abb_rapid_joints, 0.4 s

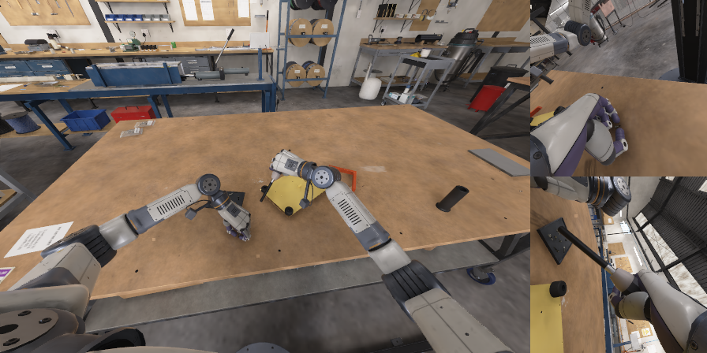R joints 46 12 -43 81 71 -33 -77, 679 88 149, 74 39 -56, -13 89 44, 0, tips 35 65 102, 20 38 68, 5 37 68, -9 32 64, -22 31 62. L joints 38 47 -49 99 96 -80 -68, 432 176 -4, -8 -4 -100, 26 96 -6, 3, tips 18 -34 107, 19 -61 108, 6 -43 74, -10 -40 66, -22 -39 59. Torso joints 623. Base. Head 12 42. Camera 132 17 582, 73 15 -67, 20 -98 0
T_ROB_R: MoveAbsJ [45.6,11.6,-43.3,80.7,71.5,-33.0,-76.8], vmax, fine, tool0;
T_ROB_R: g_MoveTo 0.0;
T_ROB_R: Set_thumb [34.5,64.6,102.1];
T_ROB_R: Set_index [20.1,37.8,67.6];
T_ROB_R: Set_middle [5.5,36.6,67.8];
T_ROB_R: Set_ring [-9.5,32.4,63.7];
T_ROB_R: Set_little [-21.5,30.7,61.6];
T_ROB_L: MoveAbsJ [37.5,47.4,-49.1,98.9,95.9,-79.9,-68.0], vmax, fine, tool0;
T_ROB_L: g_MoveTo 3.0;
T_ROB_L: Set_thumb [17.8,-34.0,106.5];
T_ROB_L: Set_index [18.5,-60.5,107.8];
T_ROB_L: Set_middle [6.5,-43.4,74.1];
T_ROB_L: Set_ring [-10.0,-40.0,65.8];
T_ROB_L: Set_little [-21.6,-38.8,59.4];
Set_torso [623.3];
Set_base [0.0,0.0,0.0];
Set_head [11.8,41.9];

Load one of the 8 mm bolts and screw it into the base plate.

T_ROB_R: MoveAbsJ [45.7,11.7,-43.3,80.8,71.4,-33.3,-76.4], vmax, fine, tool0;
T_ROB_R: Set_thumb [33.6,68.5,100.5];
T_ROB_R: Set_index [21.6,46.9,57.6];
T_ROB_R: Set_middle [5.3,45.5,57.8];
T_ROB_R: Set_ring [-10.5,43.4,52.7];
T_ROB_R: Set_little [-21.0,38.7,46.6];
T_ROB_L: MoveAbsJ [37.4,47.3,-49.2,98.8,95.7,-79.8,-68.2], vmax, fine, tool0;
T_ROB_L: g_MoveTo 0.0;
T_ROB_L: Set_thumb [17.8,-37.0,105.5];
T_ROB_L: Set_index [18.5,-56.5,106.1];
T_ROB_L: Set_middle [6.6,-43.5,68.3];
T_ROB_L: Set_ring [-9.9,-39.9,60.4];
T_ROB_L: Set_little [-21.0,-38.8,55.3];
Set_base [0.0,0.1,0.0];
Set_head [11.7,41.9];
